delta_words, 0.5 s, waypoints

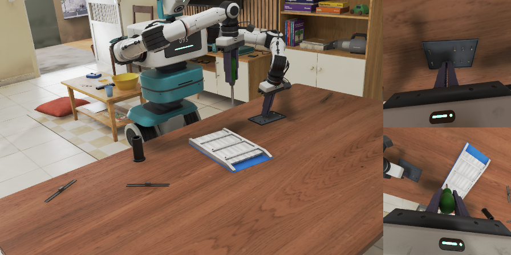R 123 463 1578, 0 100 0, -62 0 -79, 35. L 288 703 1795, -19 95 25, -79 0 -61, 4. Base. Camera 722, -3 39 92, 100 7 0

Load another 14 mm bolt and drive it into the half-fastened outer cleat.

R up 1 tipaway 0 close 35 L left 1 down 1 near 1 tipnear 7 tipright 5 open 3 B500500500
